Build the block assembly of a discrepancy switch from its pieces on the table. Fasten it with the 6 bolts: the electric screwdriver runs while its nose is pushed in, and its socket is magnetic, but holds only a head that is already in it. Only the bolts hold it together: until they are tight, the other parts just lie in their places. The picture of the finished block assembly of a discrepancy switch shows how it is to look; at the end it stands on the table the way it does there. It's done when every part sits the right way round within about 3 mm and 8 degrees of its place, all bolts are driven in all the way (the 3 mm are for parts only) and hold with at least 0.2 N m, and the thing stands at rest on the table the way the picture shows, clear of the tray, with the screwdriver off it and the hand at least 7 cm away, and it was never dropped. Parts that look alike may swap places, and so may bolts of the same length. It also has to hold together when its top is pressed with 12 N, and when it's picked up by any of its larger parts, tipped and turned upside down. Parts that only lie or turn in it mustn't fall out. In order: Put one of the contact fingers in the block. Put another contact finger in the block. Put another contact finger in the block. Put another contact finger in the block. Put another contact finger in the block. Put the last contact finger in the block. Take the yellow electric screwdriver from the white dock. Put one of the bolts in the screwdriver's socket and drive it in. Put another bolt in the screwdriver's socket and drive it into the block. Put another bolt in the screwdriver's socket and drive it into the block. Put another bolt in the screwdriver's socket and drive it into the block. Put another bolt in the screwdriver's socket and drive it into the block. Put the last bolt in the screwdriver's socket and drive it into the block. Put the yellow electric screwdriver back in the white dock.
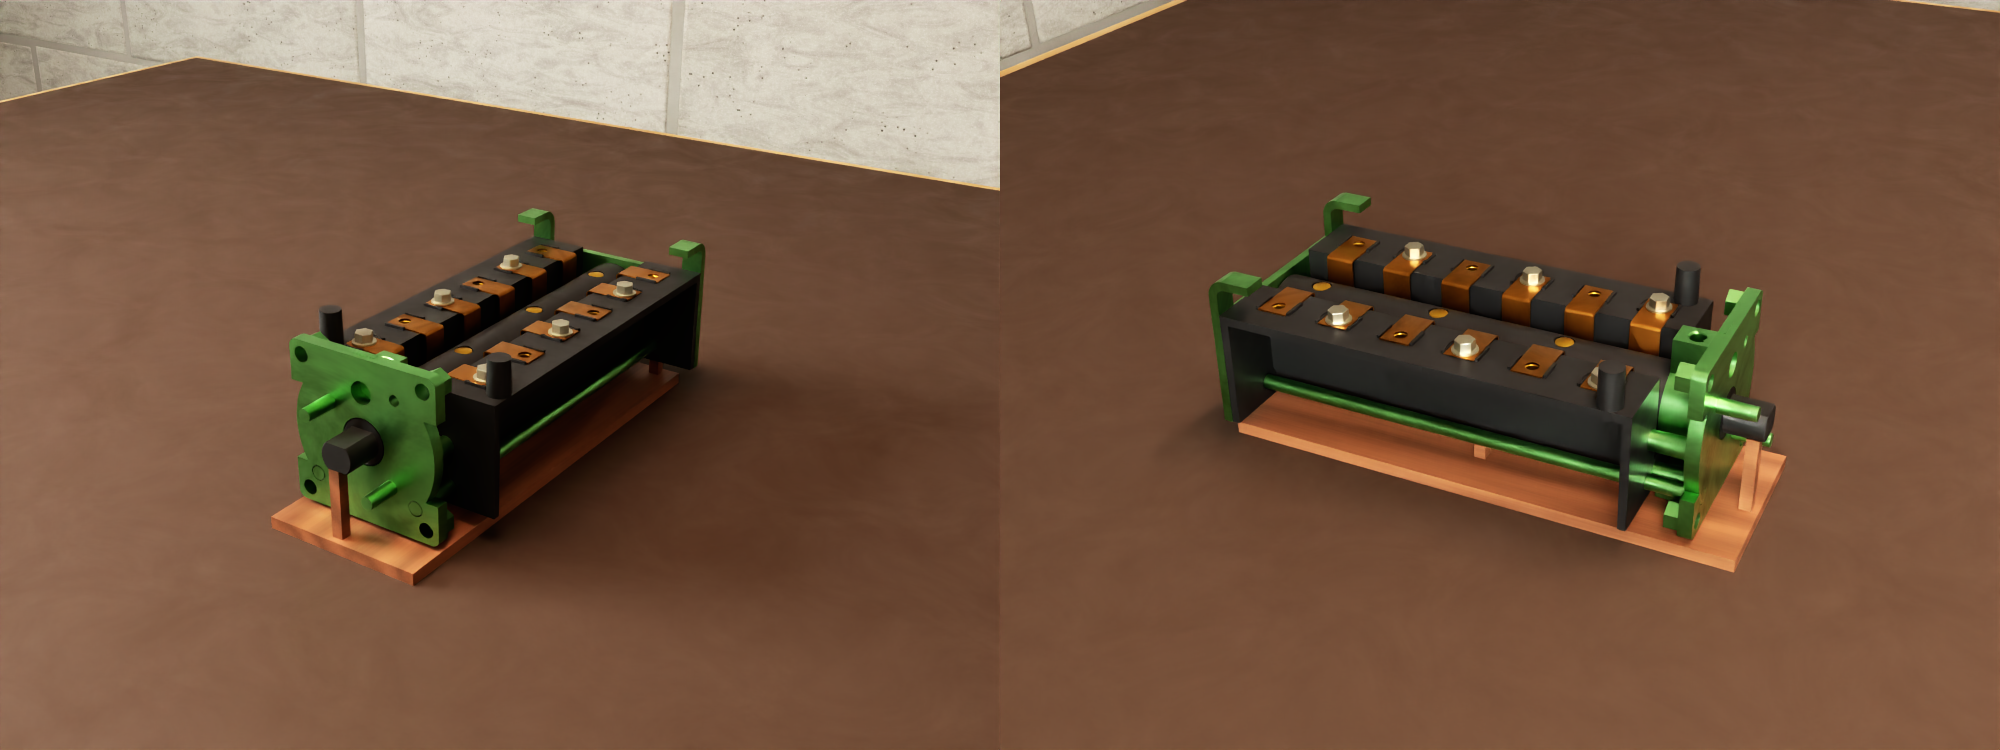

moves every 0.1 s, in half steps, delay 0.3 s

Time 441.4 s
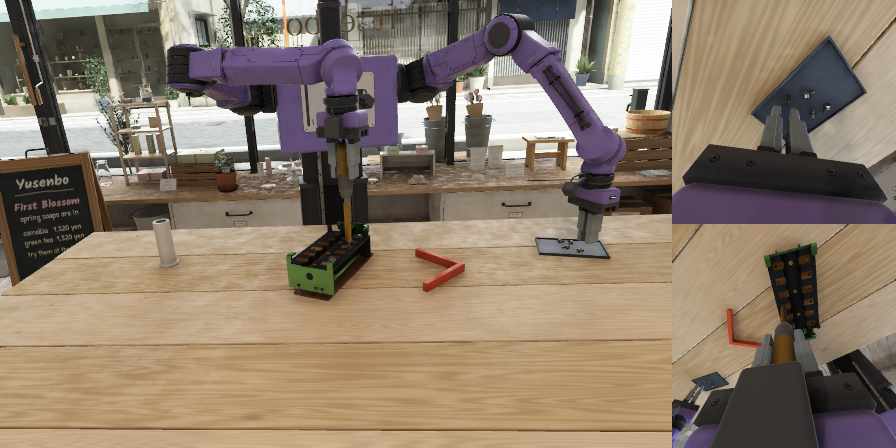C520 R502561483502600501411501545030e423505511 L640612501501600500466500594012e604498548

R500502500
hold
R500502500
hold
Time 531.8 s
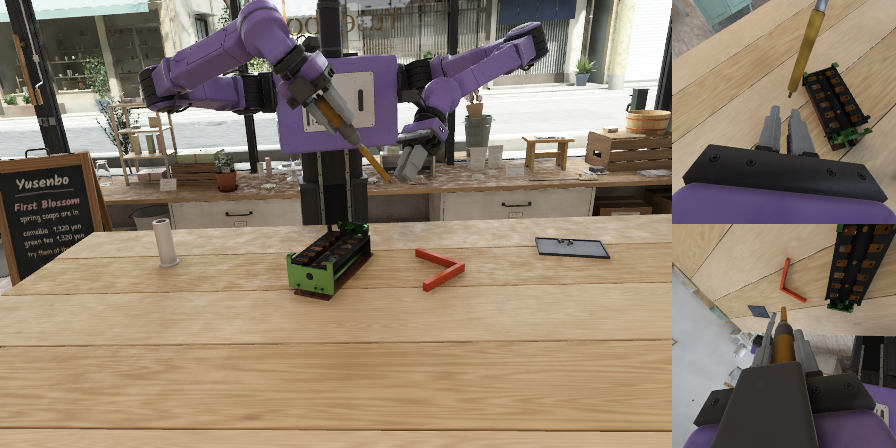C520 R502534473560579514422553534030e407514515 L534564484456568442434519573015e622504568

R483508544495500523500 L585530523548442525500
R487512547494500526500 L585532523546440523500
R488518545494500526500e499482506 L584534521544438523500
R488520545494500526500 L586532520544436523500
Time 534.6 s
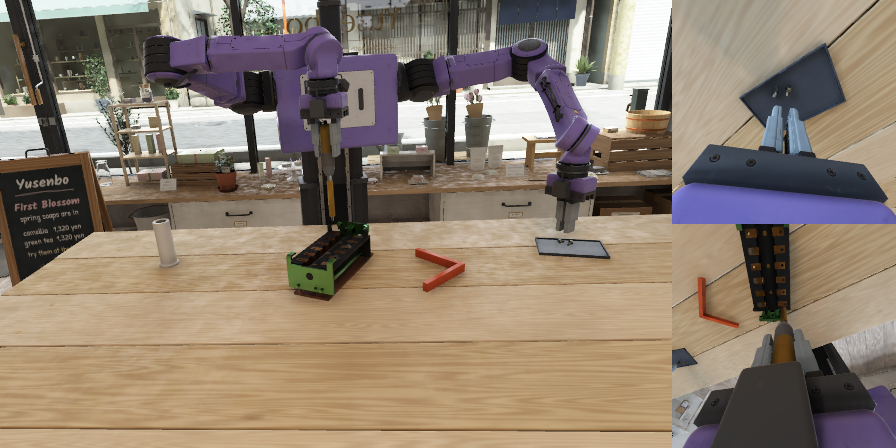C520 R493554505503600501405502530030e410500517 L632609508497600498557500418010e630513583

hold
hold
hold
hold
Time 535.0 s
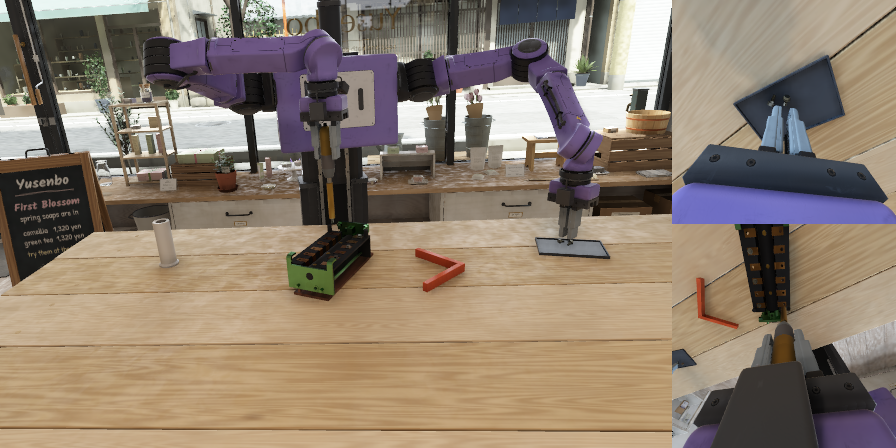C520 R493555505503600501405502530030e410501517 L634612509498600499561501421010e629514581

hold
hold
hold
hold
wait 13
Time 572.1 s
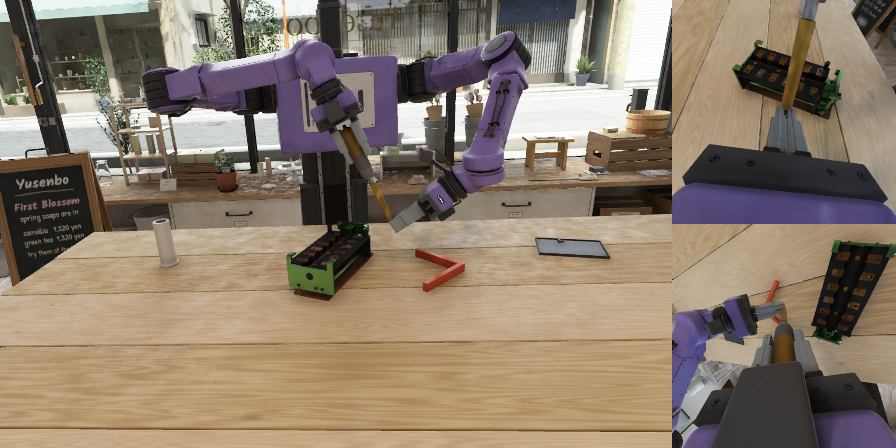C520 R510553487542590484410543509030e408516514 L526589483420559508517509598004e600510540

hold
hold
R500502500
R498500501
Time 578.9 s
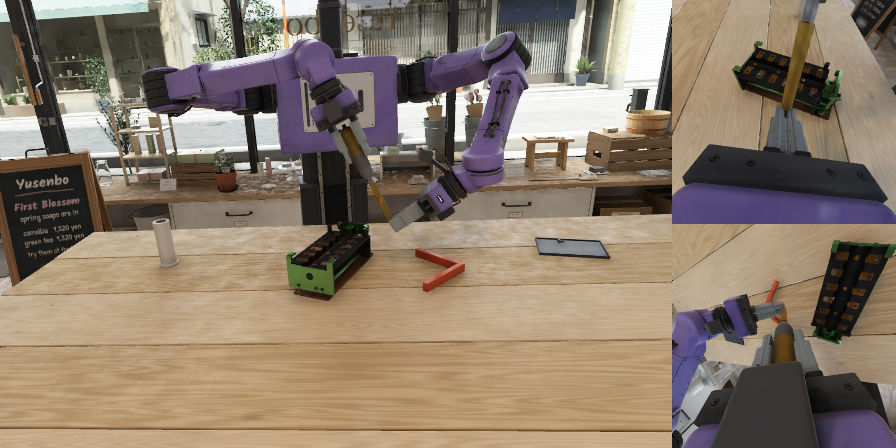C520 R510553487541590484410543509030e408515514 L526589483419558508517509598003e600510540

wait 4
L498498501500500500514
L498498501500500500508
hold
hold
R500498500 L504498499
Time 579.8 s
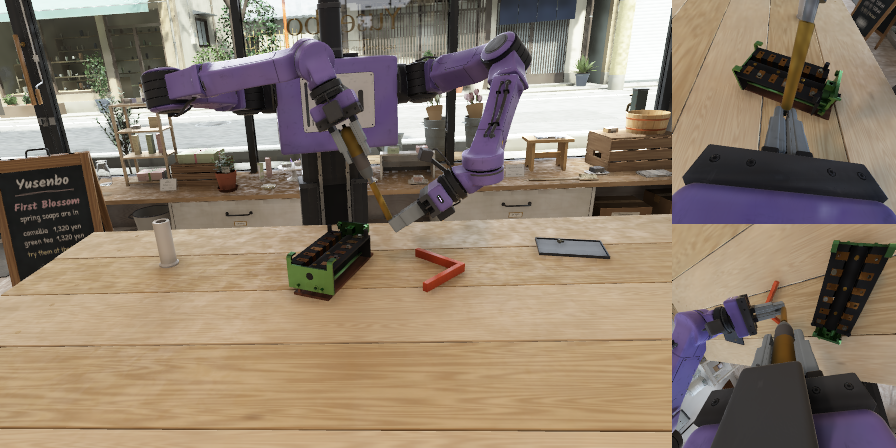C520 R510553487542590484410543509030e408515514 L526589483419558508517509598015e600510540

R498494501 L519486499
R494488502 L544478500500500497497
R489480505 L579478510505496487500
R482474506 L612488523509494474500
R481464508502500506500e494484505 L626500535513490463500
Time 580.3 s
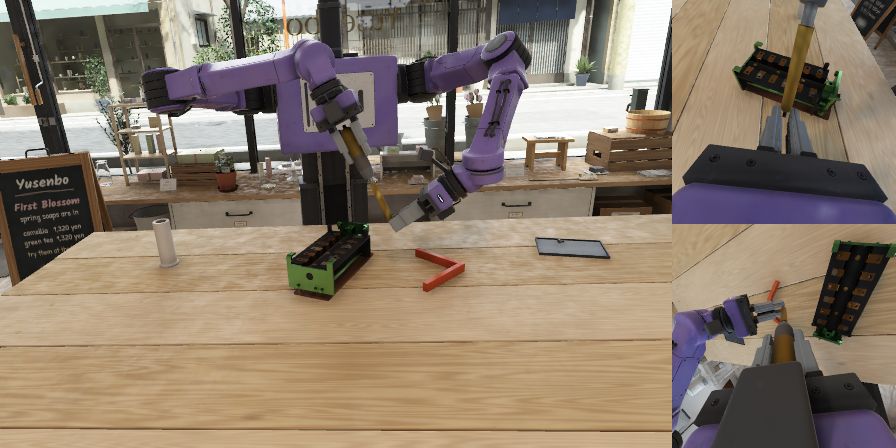C520 R510553487542589484411544509030e407516514 L527588483419558509517509598012e600509541

R501500502500500500500 L492500499500500503500
hold
hold
L490500493
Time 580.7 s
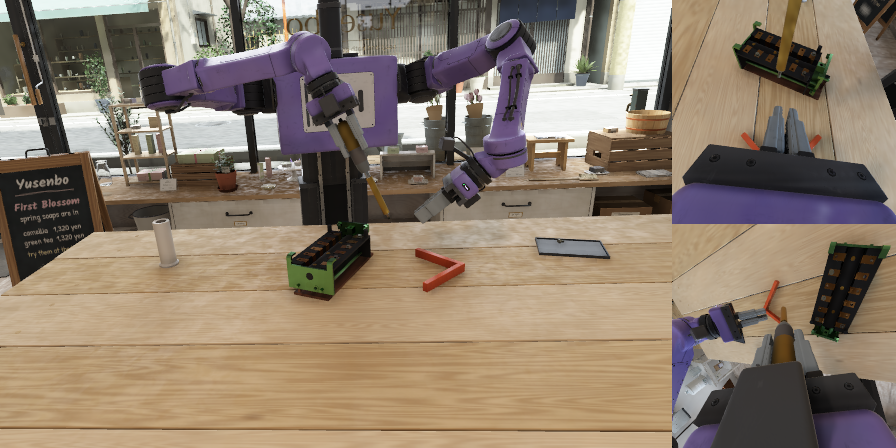C520 R508549488541590485410543509030e406513515 L543586486427568508514503599008e605502547

hold
hold
hold
hold
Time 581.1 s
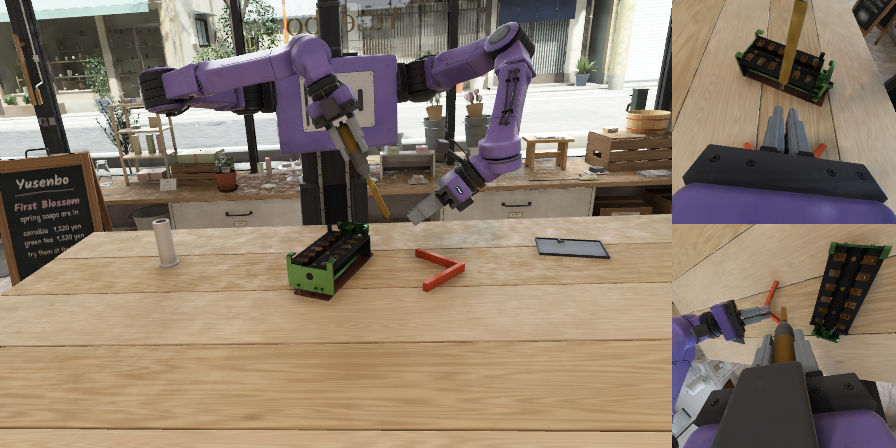C520 R509551487542590485410543509030e407515515 L536586483423563509516506599008e603505544

hold
hold
hold
hold
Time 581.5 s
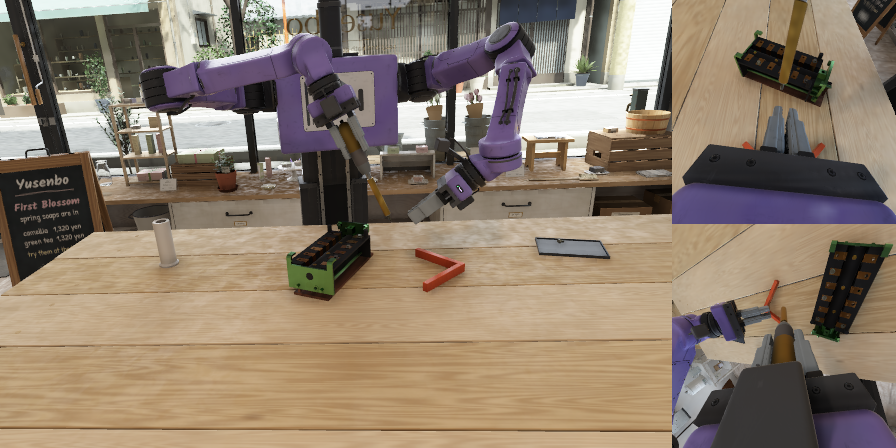C520 R509551488542590484410543509030e407515515 L536586484422563508515506599008e603505544

hold
hold
hold
hold
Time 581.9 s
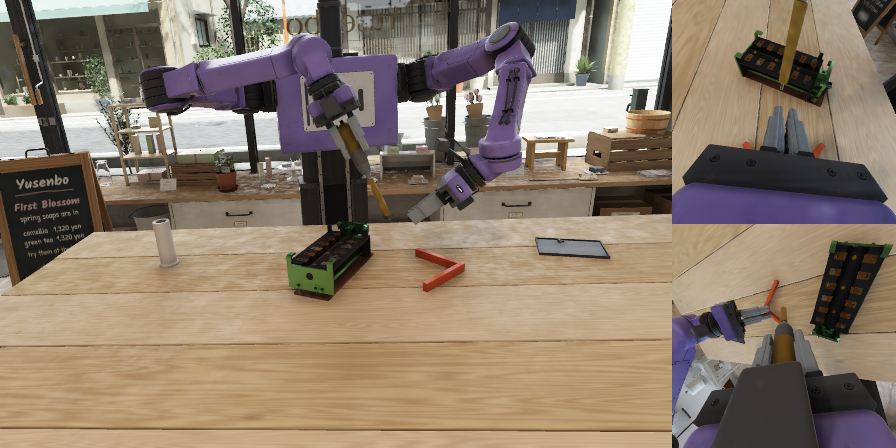C520 R509551488542590484410543509030e407515515 L536586484422563508515506599008e603505544

hold
hold
hold
hold
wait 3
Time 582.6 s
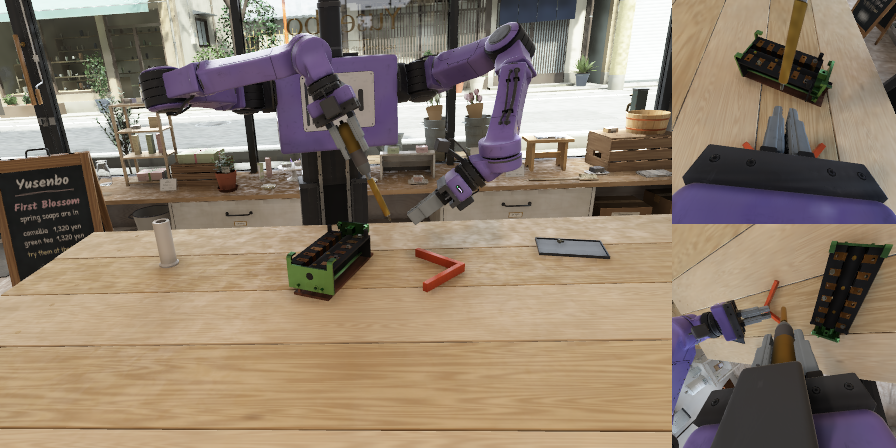C520 R509551488542590484410543509030e407515515 L536586484422563508515506599008e603505544

hold
hold
hold
hold
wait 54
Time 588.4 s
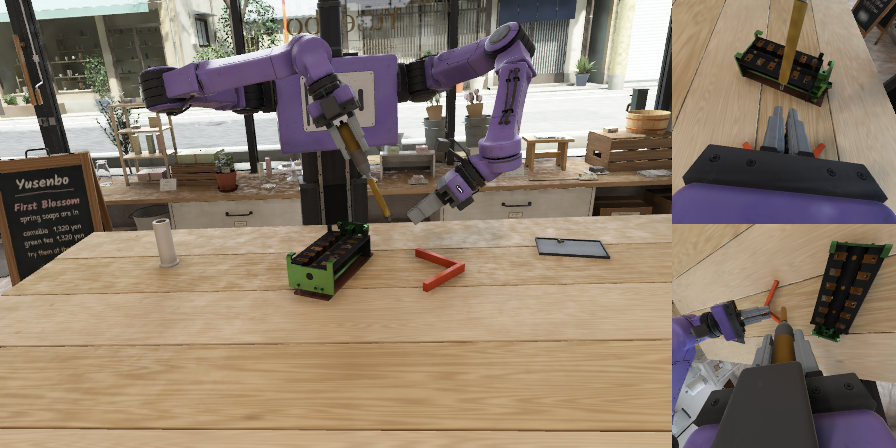C520 R509551488542590484410543509030e407515515 L536586484422563508515506599008e603505544

hold
hold
hold
hold
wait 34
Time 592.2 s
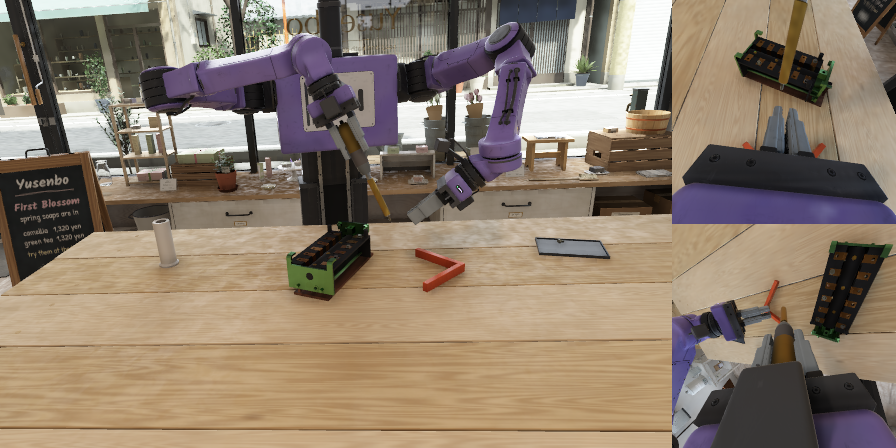C520 R509551488542590484410543509030e407515515 L536586484422563508515506599008e603505544

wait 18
R498496501 L510498503500500497500
R495494504 L529496506501498492500
R488490504501500504500 L561496513506496484500
R480488507504500509500 L592502525509492471500
R470486507506500515500 L616508535512490462500
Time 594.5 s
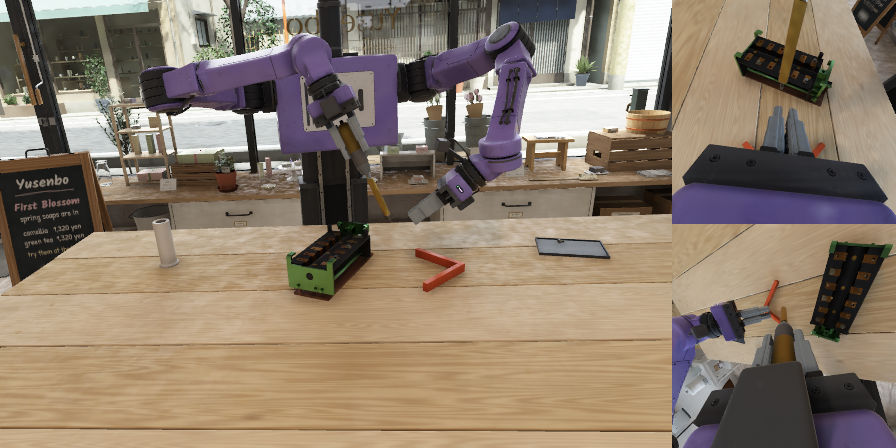C520 R509551488542590484410543509030e407515515 L537586484423563508515506599008e603504544

R463488507508500519500 L631516541513488456500e509446540
R456490507509500523500 L635520544513486453500
R450494506511500526500 L635522544512484452500
R450496506510500527500 L633522545512482452500
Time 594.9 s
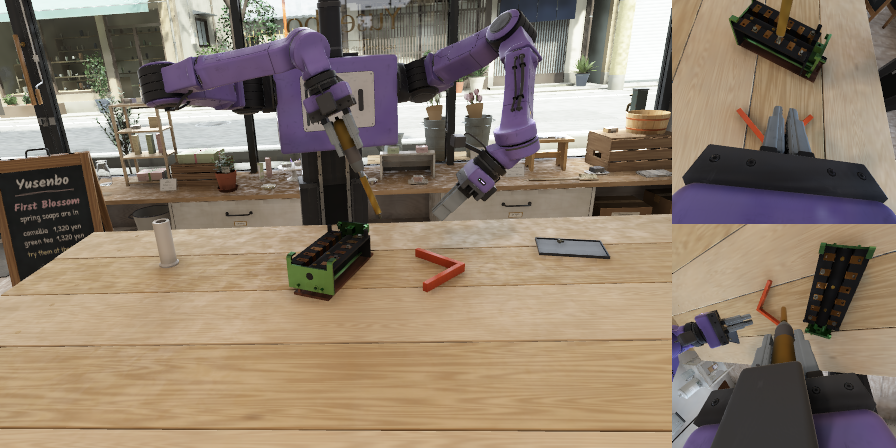C520 R505549489536592487408538510030e406512515 L553586488434575508511498599008e605498549

R453500507511500526500 L633524545511482450500
R459504508509500523500 L633526545509482451500e479462515
R463508507508500521500 L633528545507482451500
R469510505506500518500 L631530546505480452500
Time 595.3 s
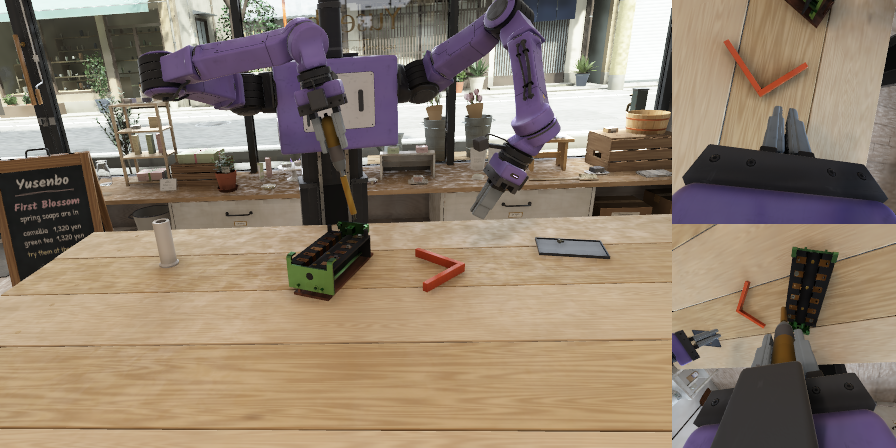C520 R497548490522597493403522512030e406507516 L577590496457590509499490599008e605489555

R474510504506500515500 L631532546504480450500
R478514504507502513500 L630534544502480452500e468484483
R482514503504500509500 L630540544499482451500
R487514502503500508500e500506497 L622542543497482455500
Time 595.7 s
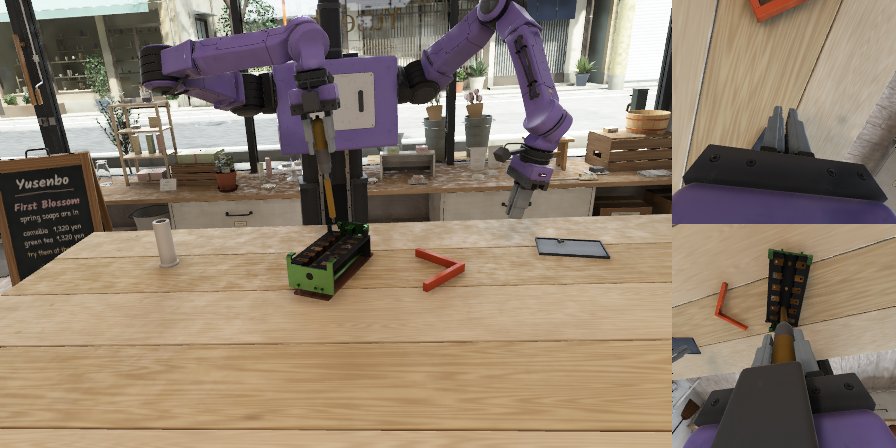C520 R491549491509600498401509512030e407504517 L600595504483598509484488598008e601483557

R491512501502500506500 L608544538496484461500
R494510502 L587540529498488470500
R496510501 L564536521498492477500
R496510501 L542532514498494484500
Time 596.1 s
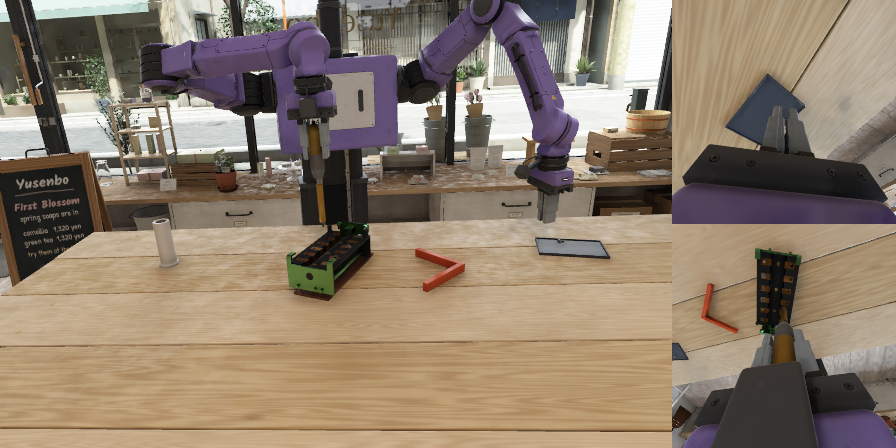C520 R488552491503600500401503513030e407504517 L622603512509599508470495595008e596481554

R497508500 L524526510
R498504501 L513520505
R501502502
hold
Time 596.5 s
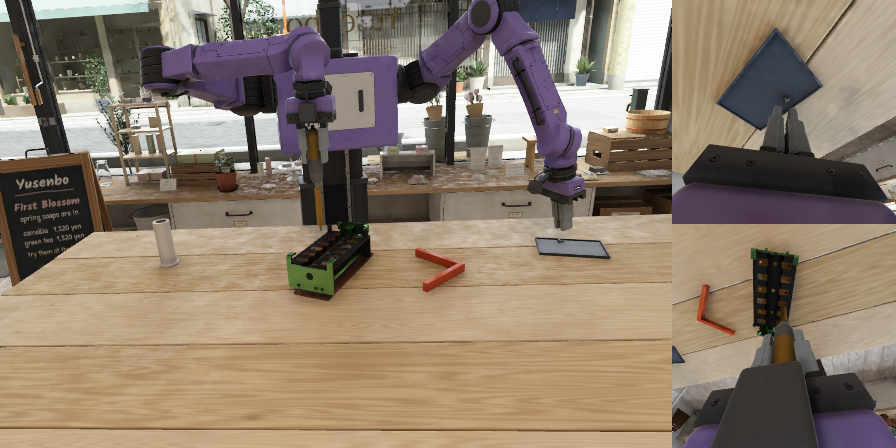C520 R487554491502600501401502513030e407505517 L633609515521597508464500593008e594485548

hold
hold
hold
hold
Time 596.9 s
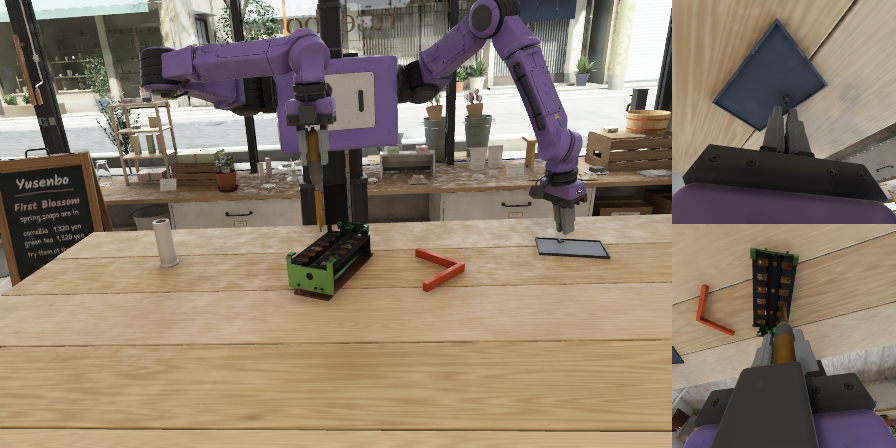C520 R487555491502600501401502513030e407505517 L634611516522597508464500593008e594487547

hold
hold
hold
hold
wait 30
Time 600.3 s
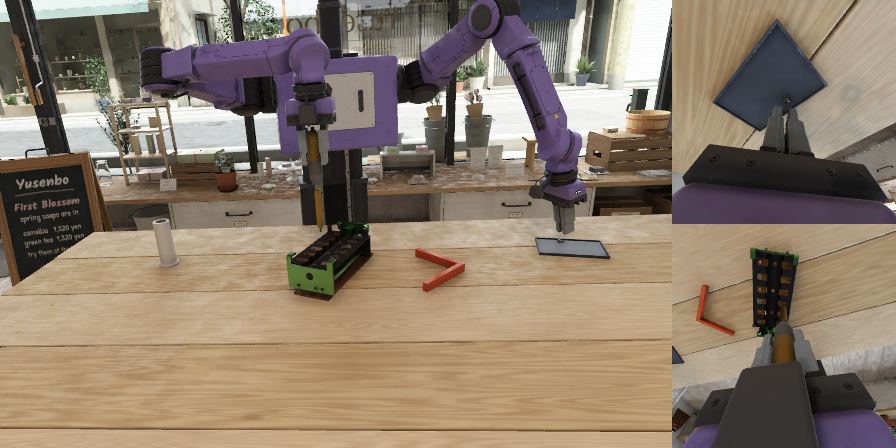C520 R487555491502600501401502513030e407505517 L634611516522597508464500593008e594487547

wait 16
R498502501
R498512501
R497520502
R497522502
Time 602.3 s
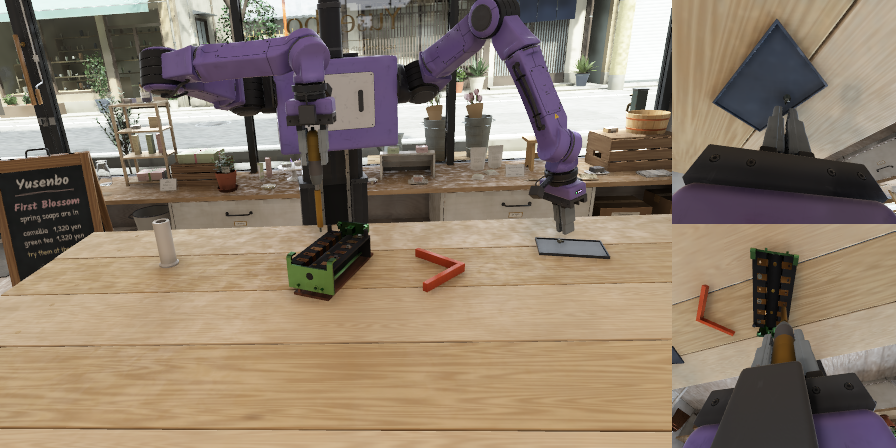C520 R487555491502600501401502513030e407505517 L634611516522597508464500593008e594487547

R498518501
R498516501
R500512500
R500508500
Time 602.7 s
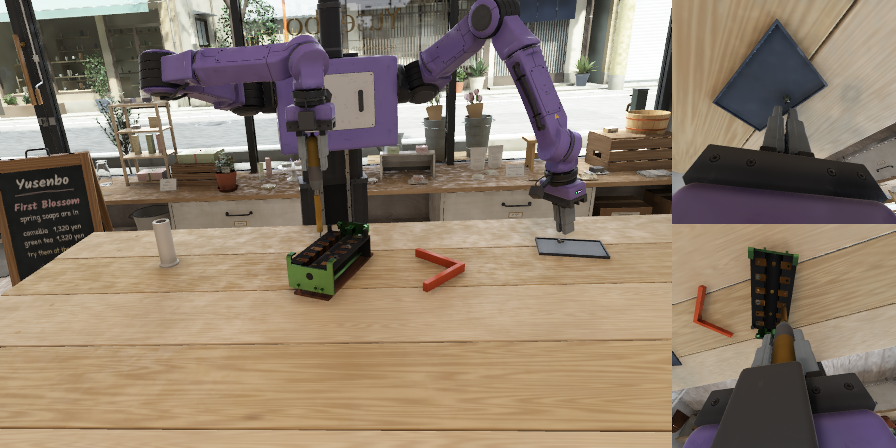C520 R486558491502600501401502513030e406506517 L634611516522597508464500593008e594487547

R500504500
R500504500
Re499510498
R500502500
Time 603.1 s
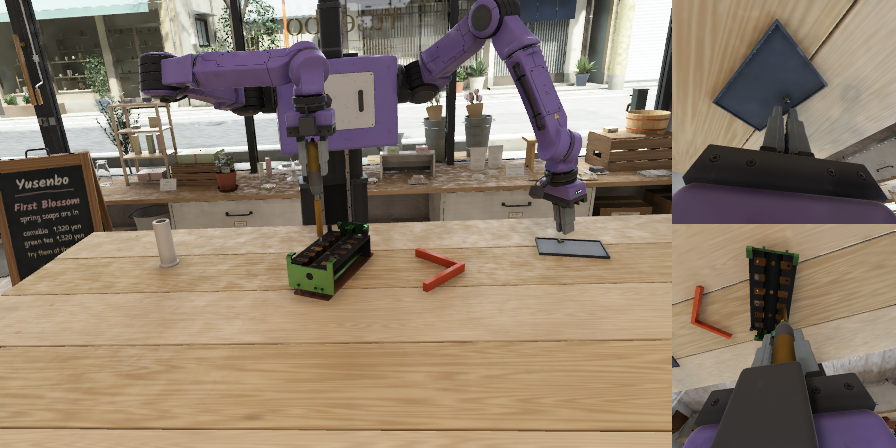C520 R486561491502600501401502513030e406508516 L634611516522597508464500593008e594487547

hold
R498502501
L500500503
R500502500
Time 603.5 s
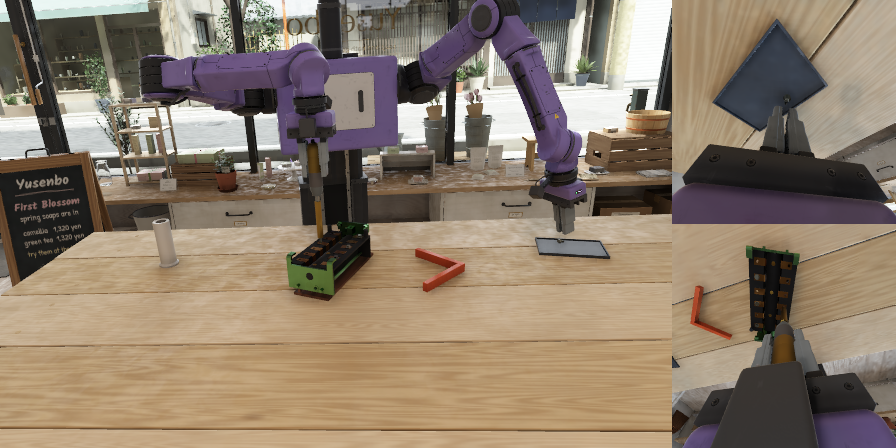C520 R486561491502600501401502513030e406509516 L634611516522597508464501593008e594487547

hold
R500500500 L500500500
hold
R498500501
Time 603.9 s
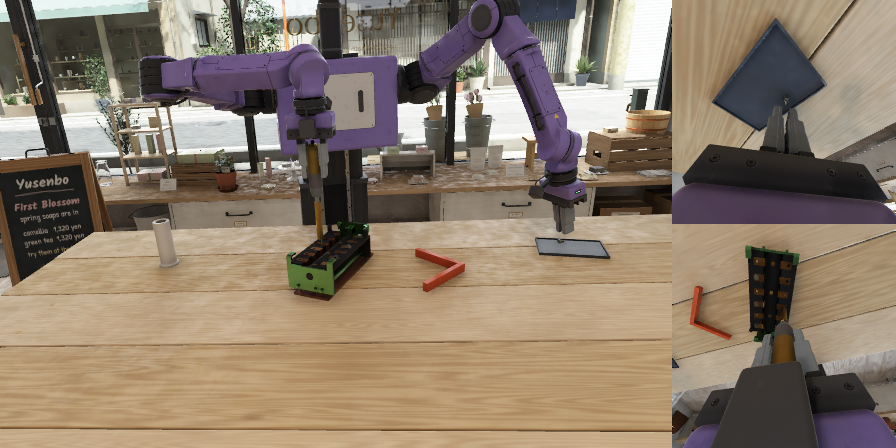C520 R486562491502600501401502513030e406509516 L634611516522597508464500593008e594487547

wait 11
R500502500
R500504500
R500506500
R501506502
R501506502
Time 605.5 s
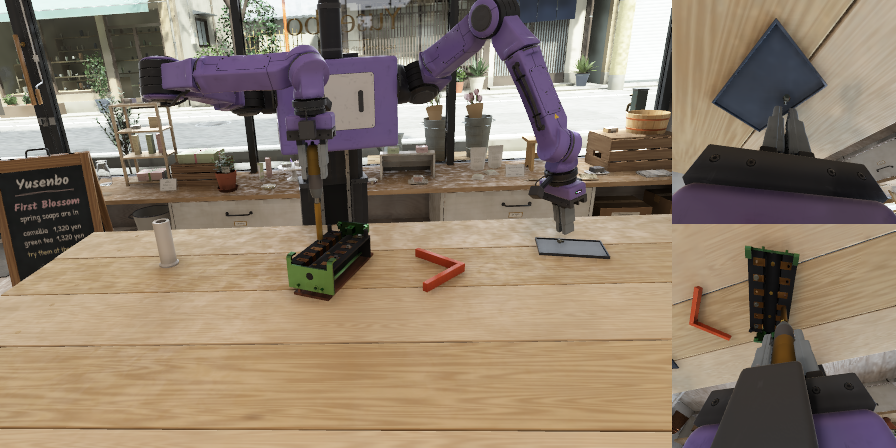C520 R486563491502600501401502513030e406510516 L634611516522597508464500593008e594487547

R501506502
R500506500
R500508500
hold
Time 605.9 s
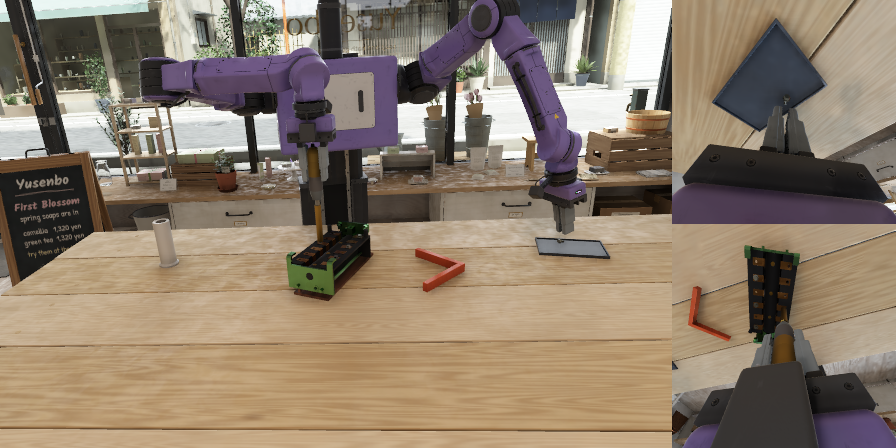C520 R486564491502600501401502513030e406510516 L634611516522597508464500593008e594487547

hold
R500506500
R500508500
hold
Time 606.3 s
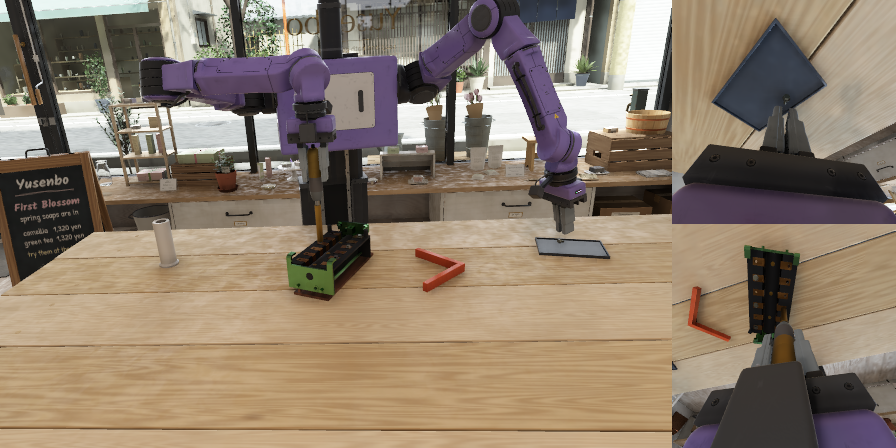C520 R486564491502600501401502513030e406510516 L634611516522597508464501593008e594487547

hold
R500508500
hold
R500508500
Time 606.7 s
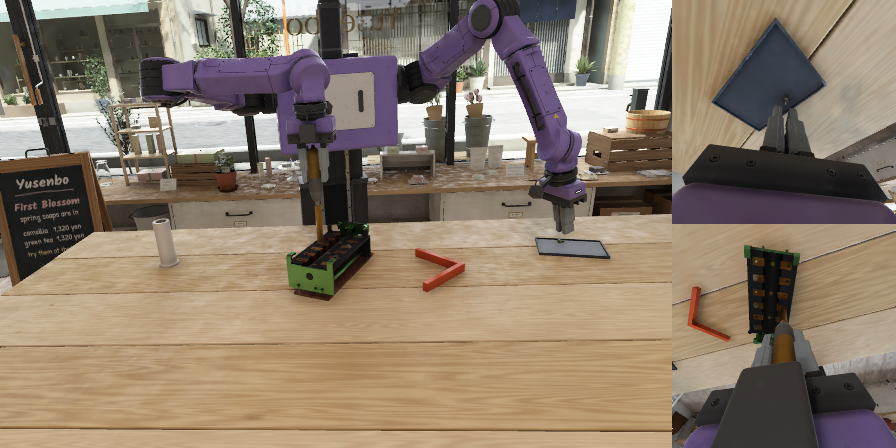C520 R486564491502600501401502513030e406510516 L634611516522597508464501593008e594487547

R500508500
hold
R500508500
R500508500
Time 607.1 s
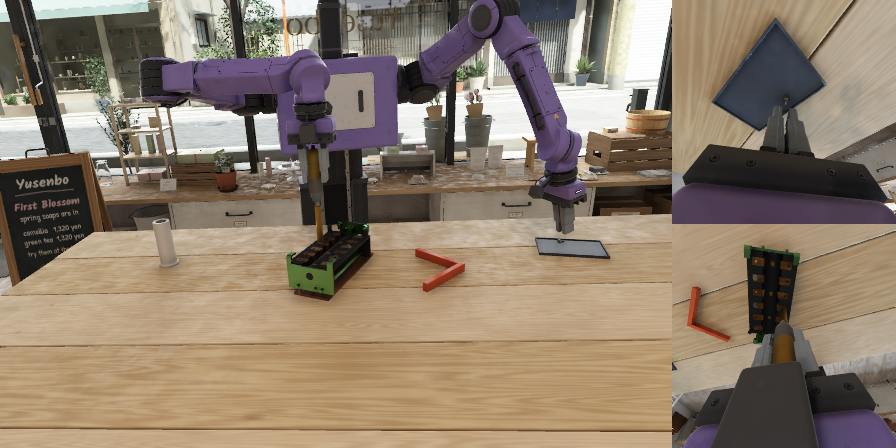C520 R486565491502600501401502513030e406510516 L634611516522597508464501593008e594487547

R500510500
hold
hold
R500508500
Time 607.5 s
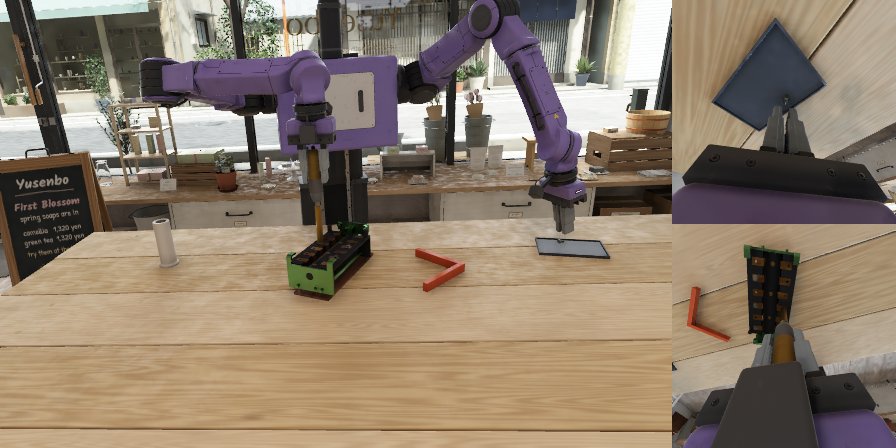C520 R486565491502600501401502513030e406510516 L634611516522597508464501593008e594487547

hold
R500510500
hold
hold
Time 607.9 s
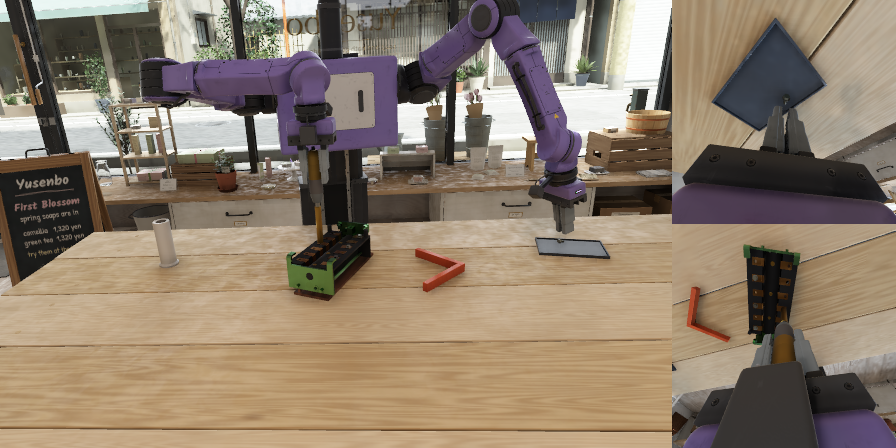C520 R486565491502600501401502513030e406510516 L634611516522597508464501593008e594487547

hold
R500508500
hold
hold
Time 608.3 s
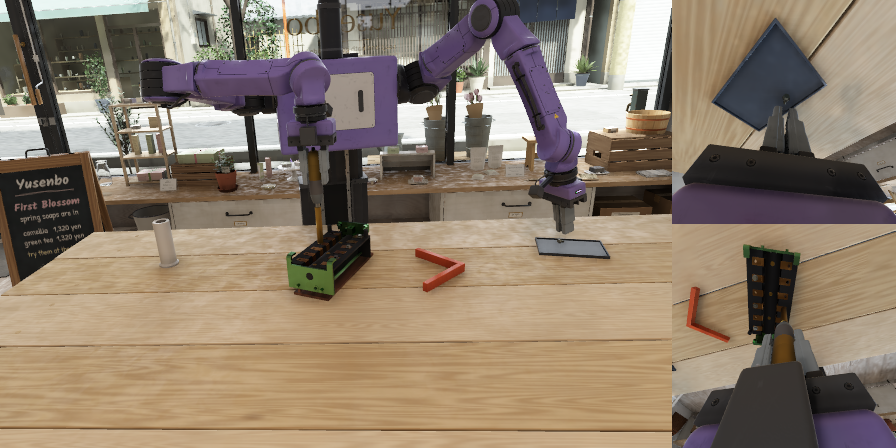C520 R486566491502600501401502513030e406511516 L634611516522597508464501593008e594487547

hold
hold
hold
hold
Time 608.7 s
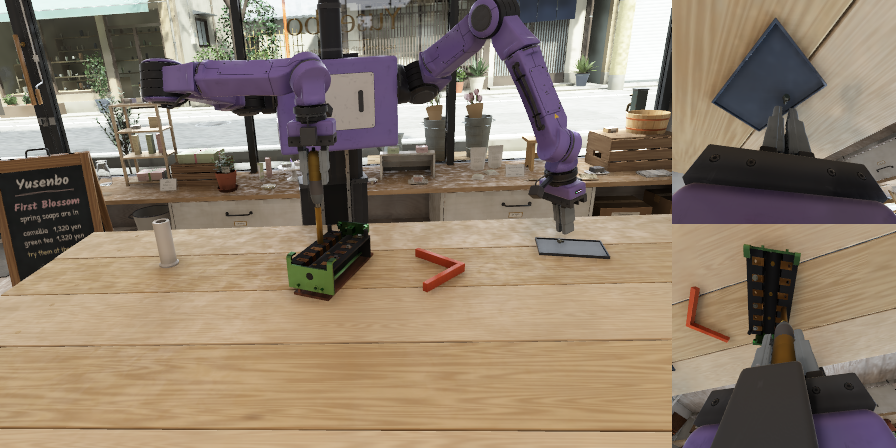C520 R486566491502600501401502513030e406511516 L634611516522597508464501593008e594487547

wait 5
R499504498
R499498498
R499494498
R500492500
R500492500
R500488500
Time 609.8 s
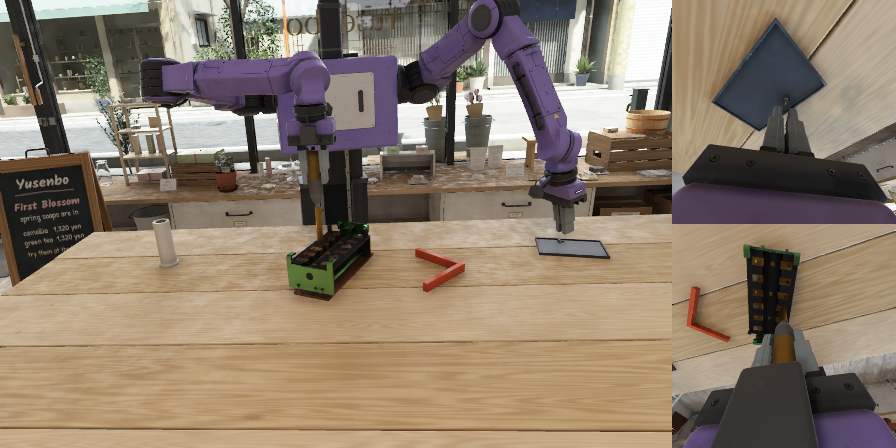C520 R486565491502600501401502513030e406510516 L634611516522597508464501593008e594487547

R500486500
R501484502
R501482502
R500472500e498494501
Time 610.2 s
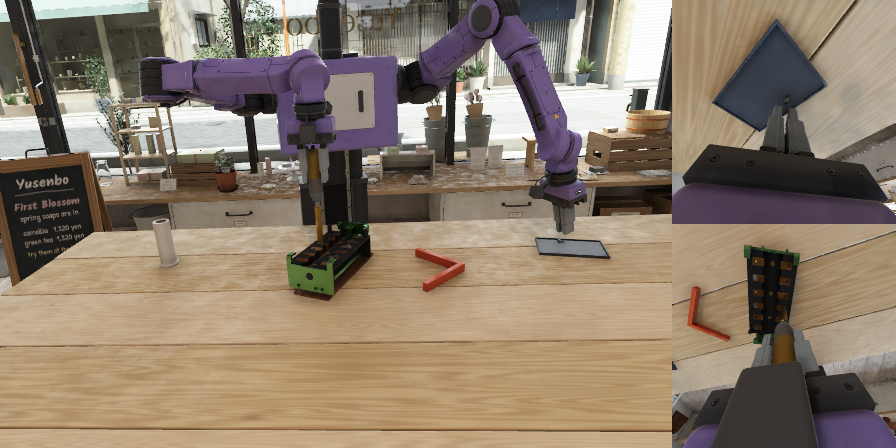C520 R486564491502600501401502513030e406510516 L634611516522597508464500593008e594487547

R500462500
R500452500
R500452503
R500454500
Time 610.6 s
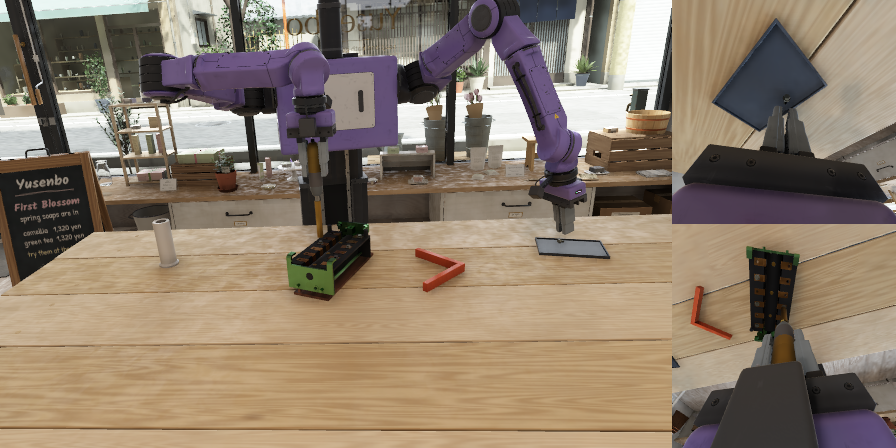C520 R486560491502600501401502513030e406508516 L634611516522597508464500593008e594487547

R501464502
R500472500
R500482500
R500490500
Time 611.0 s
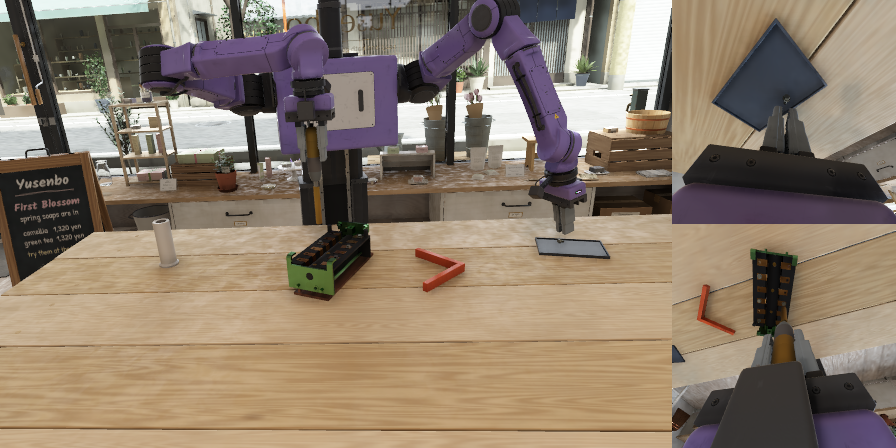C520 R486552491502600501401502513030e406504517 L634611516522597508464500593008e594487547

hold
hold
hold
hold
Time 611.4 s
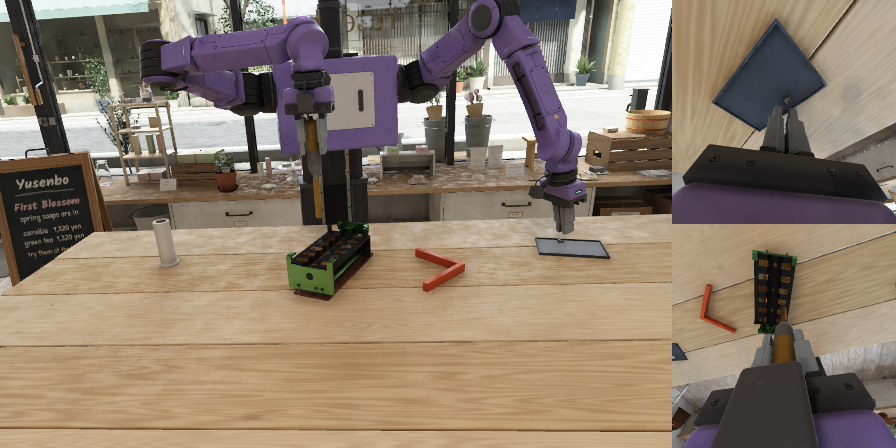C520 R487549491502600501401502513030e407502518 L634611516522597508464500593008e594487547

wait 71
L501506502
L501510502
L502514503500502500500
L504514502
L504514502
L504514502
L501512502
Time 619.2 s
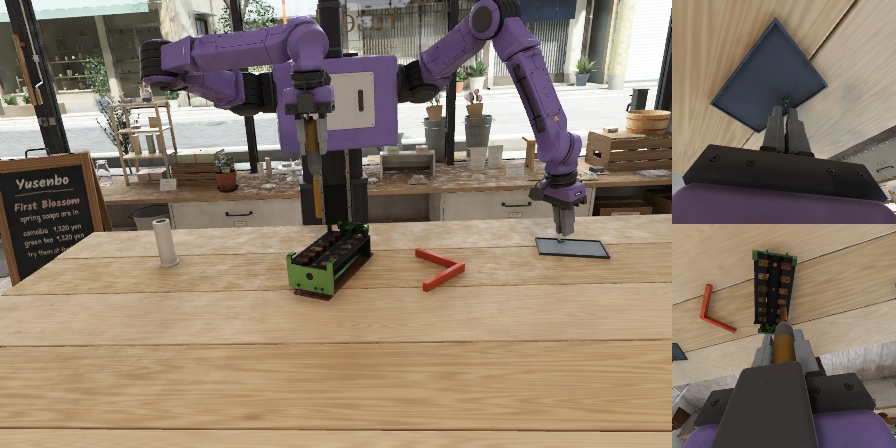C520 R487549491502600501401502513030e407502518 L634613516522597508464501593008e594488546

L502512503
L501512502
L504512502
L503508500
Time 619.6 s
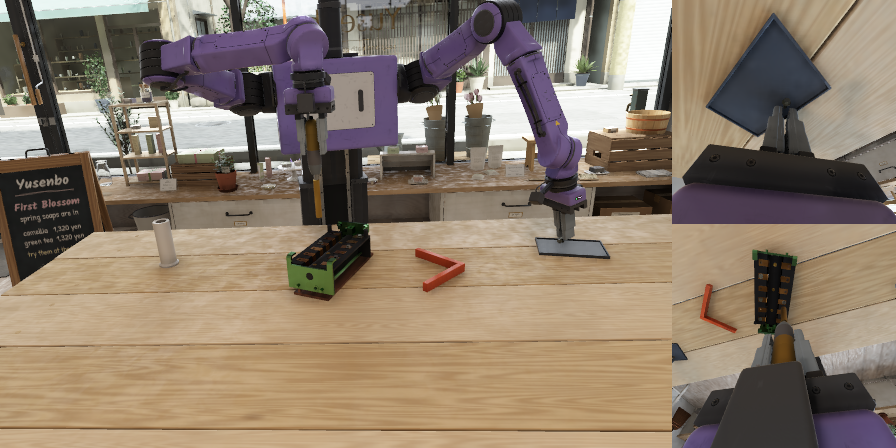C520 R487549491502600501401502513030e407502518 L635615516522597508465500594008e595490545

L503506500
hold
hold
L500502500
